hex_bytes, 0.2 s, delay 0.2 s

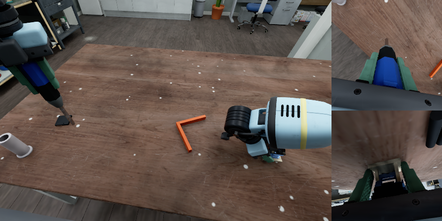R 357 489 244, 70 71 -10, 14 0 99, 52. L -284 219 276, 0 100 0, 88 0 47, 33. Base. Head 8 48. Camera 1266, 0 74 67, 100 0 0

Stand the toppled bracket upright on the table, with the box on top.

800800800800800800571800800800800800800FFF800800800800800
